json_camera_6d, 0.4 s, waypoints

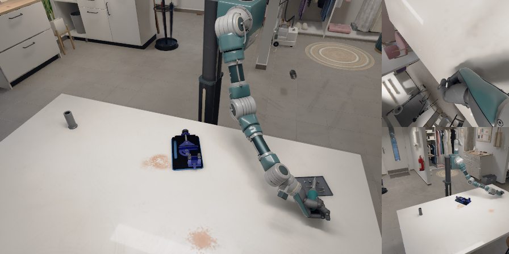R 502 298 872, 93 7 -37, 5 95 31, 0, tips 36 65 102, 20 39 67, 6 36 69, -9 30 67, -23 30 68. Base. Camera 886, 0 -75 -66
{"arm": {"position": [0.502, 0.298, 0.872], "rotation": [-0.376, 0.307, -0.874, 0.049, 0.949, 0.312], "gripper": 0.000, "thumb": [0.036, 0.065, 0.102], "index": [0.020, 0.039, 0.067], "middle": [0.006, 0.036, 0.069], "ring": [-0.009, 0.030, 0.067], "little": [-0.023, 0.030, 0.068]}, "base": [0.000, 0.000, 0.000]}

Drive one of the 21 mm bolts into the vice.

{"arm": {"position": [0.483, 0.292, 0.879], "rotation": [-0.473, 0.278, -0.836, 0.000, 0.949, 0.315], "gripper": 0.000, "thumb": [0.035, 0.067, 0.100], "index": [0.020, 0.045, 0.058], "middle": [0.005, 0.042, 0.054], "ring": [-0.009, 0.040, 0.047], "little": [-0.023, 0.040, 0.045]}, "base": [0.000, 0.000, 0.000]}
